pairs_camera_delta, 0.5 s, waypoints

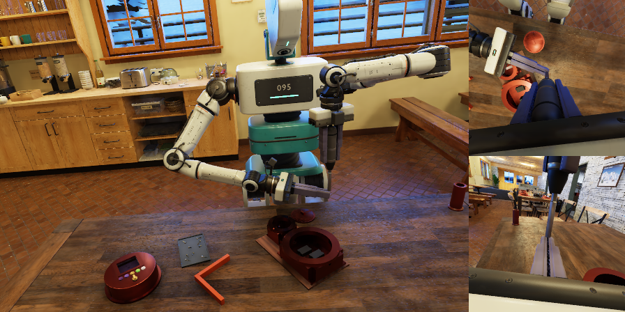R 312 128 1061, 96 15 -24, -28 41 -87, 2. L 308 4 1005, 9 91 40, 95 -20 23, 36. Base. Camera 718, -10 -91 -40

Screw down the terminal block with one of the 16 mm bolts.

R: position x=+0 y=-1 z=+0 rotation rx=-0.1 ry=+0.0 rz=-0.1 grip=-2 | L: position x=+0 y=+0 z=-1 rotation rx=+1.4 ry=+15.4 rz=+6.6 grip=-36 | base forward=+0 left=+0 turn_left=+0.0
